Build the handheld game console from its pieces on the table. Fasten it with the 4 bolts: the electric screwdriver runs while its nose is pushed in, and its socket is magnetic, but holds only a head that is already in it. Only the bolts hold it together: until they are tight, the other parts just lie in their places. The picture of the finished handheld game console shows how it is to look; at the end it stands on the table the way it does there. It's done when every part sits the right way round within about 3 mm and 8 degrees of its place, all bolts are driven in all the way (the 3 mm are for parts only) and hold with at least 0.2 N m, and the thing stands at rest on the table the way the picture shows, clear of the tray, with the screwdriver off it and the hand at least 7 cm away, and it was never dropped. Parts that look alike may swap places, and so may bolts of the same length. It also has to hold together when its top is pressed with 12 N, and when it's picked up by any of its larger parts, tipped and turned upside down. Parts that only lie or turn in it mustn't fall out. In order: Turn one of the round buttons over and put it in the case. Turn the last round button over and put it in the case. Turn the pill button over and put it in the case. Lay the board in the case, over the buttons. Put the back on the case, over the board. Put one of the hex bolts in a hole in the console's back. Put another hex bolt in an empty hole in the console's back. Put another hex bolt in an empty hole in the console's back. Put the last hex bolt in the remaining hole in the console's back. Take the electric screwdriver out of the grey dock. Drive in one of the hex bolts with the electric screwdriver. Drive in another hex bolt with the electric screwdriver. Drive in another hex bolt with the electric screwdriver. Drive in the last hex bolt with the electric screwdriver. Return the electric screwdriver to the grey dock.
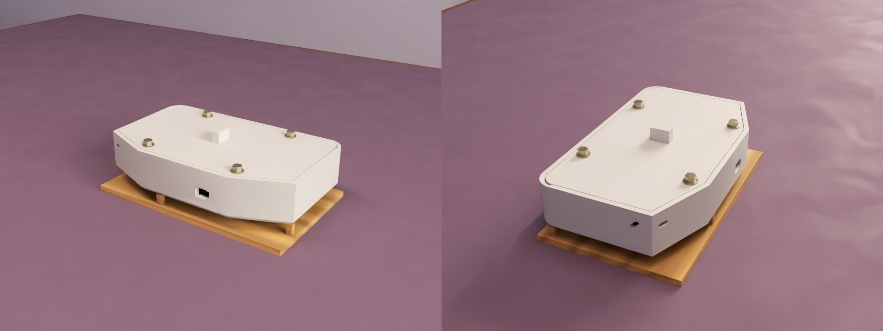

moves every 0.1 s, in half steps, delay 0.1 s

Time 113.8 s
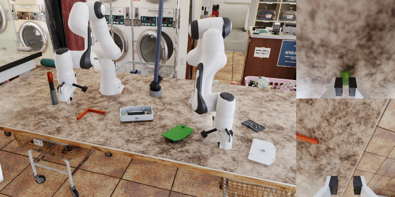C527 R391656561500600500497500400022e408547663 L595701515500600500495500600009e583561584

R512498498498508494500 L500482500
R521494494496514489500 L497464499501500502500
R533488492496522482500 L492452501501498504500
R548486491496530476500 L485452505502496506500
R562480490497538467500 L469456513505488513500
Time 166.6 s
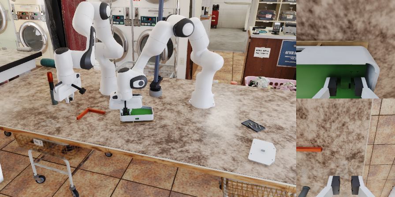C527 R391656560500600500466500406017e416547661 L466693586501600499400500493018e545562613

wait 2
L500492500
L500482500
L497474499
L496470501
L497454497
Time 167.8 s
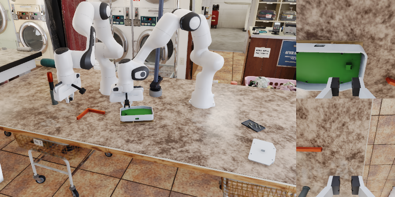C527 R391656560500600500466500406017e416547661 L471676577500600498401500488018e557553615

L559482404502486499500
L560480402502484499500
L563482403500484500500
L563486409500486500500
L570486411500486500500
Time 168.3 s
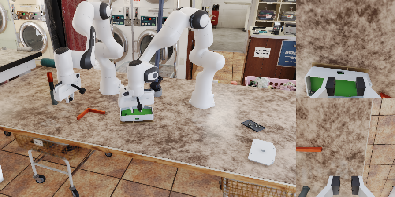C527 R391656560500600500466500406017e416547661 L488672552500600499403500475030e563551610

L575484413500484500500
L577486419500484500500
L575490426499484498500
L579494431499486498500
L583494434500486500500
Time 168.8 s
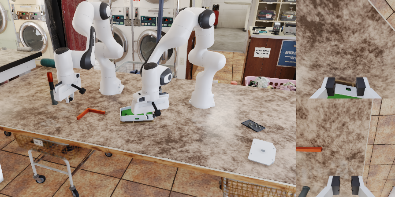C527 R391656560500600500466500406017e416547661 L507668530501600500408500462030e569550605

L588494437500484500500
L591492440498484501500
L597492444498486501500
L603492448500486500500
L606490453502484499500
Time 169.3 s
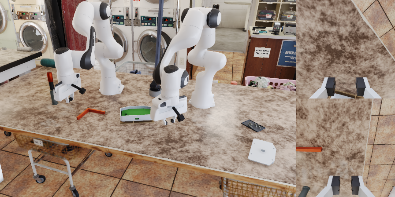C527 R391656560500600500466500406017e416547661 L532666514500600499414500450030e576550602

L608488452500484500500
L608490457500486500500
L608496463499486498500
L607500468499484498500
L606502470500484500500
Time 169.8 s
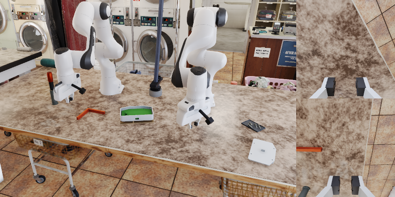C527 R391656560500600500466500406017e416547661 L561664502500600500421500438030e583549600

L606500477500486500500
L609498484500486500500
L613498489500484500500
L614502491500484500500
L612502494499486498500
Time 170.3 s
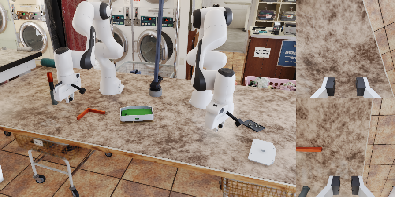C527 R391656560500600500466500406017e416547661 L590664498500600500431500428030e590550597

L612500498499486498500
L611500502500484500500
L610504505500484500500
L612504509500486500500
L613502512500486500500
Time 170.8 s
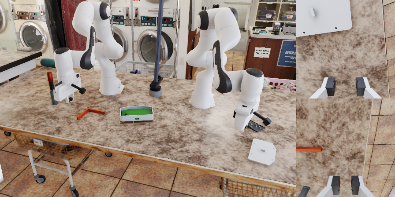C527 R391656560500600500466500406017e416547661 L620665498500600500441500419030e597551595

L607506513500486500500
L589520512500488500500
L563538509501492497500
L538552505499494498500
L516550503
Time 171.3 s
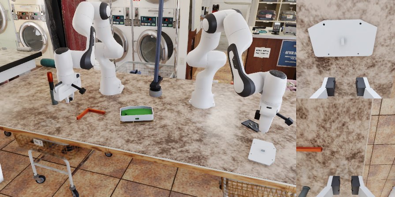C527 R391656560500600500466500406017e416547661 L643670501500600501449500414030e602555589

L507538502
L500520500
hold
hold
L500500500
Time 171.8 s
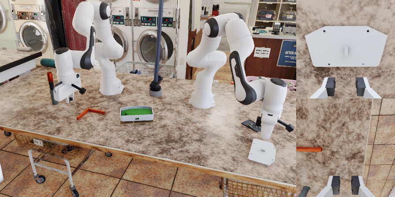C527 R391656560500600500466500406017e416547661 L644677501500600500450500413030e602557587

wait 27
L500502500
L500512500
L500528500
L502548499
L506560498
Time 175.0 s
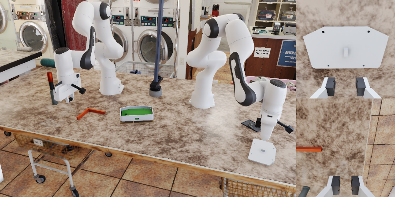C527 R391656560500600500466500406017e416547661 L644680501500600500450500413030e602558585

L508560497
L505552496500500500500
L501538496
L501526497
L499518498
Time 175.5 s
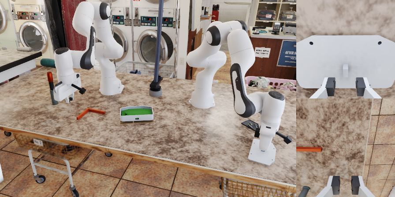C527 R391656560500600500466500406017e416547661 L645695500500600500450500413030e604567577

L500518500
L500514500
L502512499
hold
L500504500
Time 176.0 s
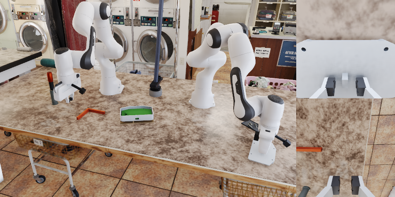C527 R391656560500600500466500406017e416547661 L645699500500600500450500413030e605569575

hold
L500500500500500500470
hold
hold
hold
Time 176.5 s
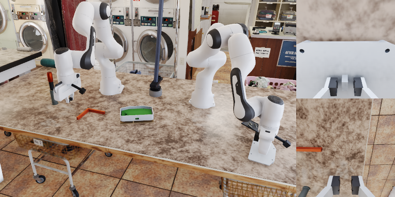C527 R391656560500600500466500406017e416547661 L645699500500600500450500413009e605569575

hold
hold
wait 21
L500490500
L500472500
L502456499
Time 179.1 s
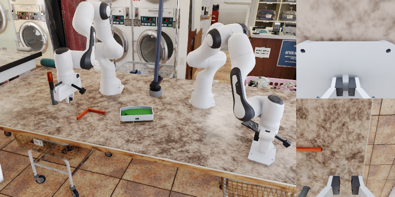C527 R391656560500600500466500406017e416547661 L645698500500600500450500413007e605569575

L501448504
L495450508500504500500
L486450509500510500500
L472462516502522499500
L452476526502536499500
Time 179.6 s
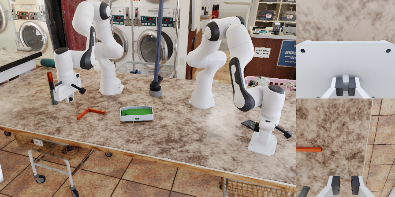C527 R391656560500600500466500406017e416547661 L643684502500600500443500418007e603559584

L433490537500548500500
L421494546500556500500
L414492550501562502500
R500500500 L411488553503566501500
L409486554500566500500
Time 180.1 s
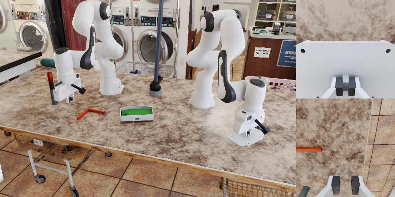C527 R391656560500600500466500406017e416547661 L624682513500600500412500453007e600552593

L403488554500566500500
L401492550500566500500
L406492545502566499500
L409492543503566501500
L411492547503564501500
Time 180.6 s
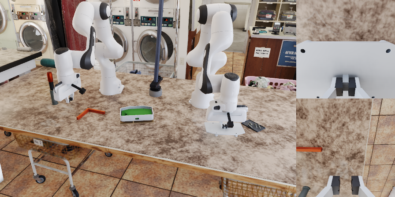C527 R391656560500600500466500406017e416547661 L596679527501600500402501520007e595545607

L413494548501560502500
L417494547500556500500
L417492547500556500500
L413492548500562500500
L410490551501566502500
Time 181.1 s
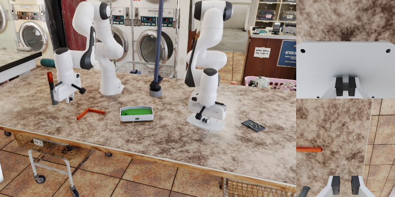C527 R391656560500600500466500406017e416547661 L576678539501600499424501565007e592542614

L408488552503566501500
L406484551500566500500
L406482553500566500500
L412482551501562502500
L418486549503558501500
